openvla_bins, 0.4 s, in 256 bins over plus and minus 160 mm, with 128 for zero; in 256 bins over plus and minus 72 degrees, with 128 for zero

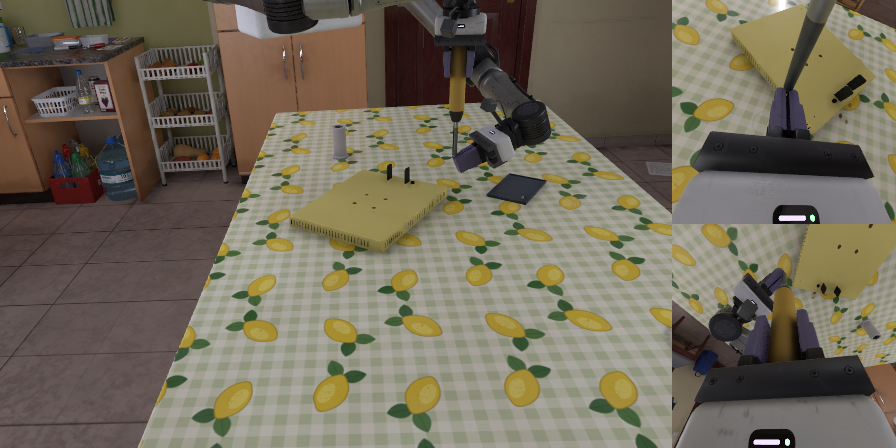R 246 -310 1088, 6 89 46, -97 -5 22, 31. L 274 -135 1186, -87 48 5, -20 -45 87, 2. Base. Camera 571, -6 -88 -47

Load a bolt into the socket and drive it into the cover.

128 127 128 129 145 137 0 128 128 128 128 128 128 0 128 128 128
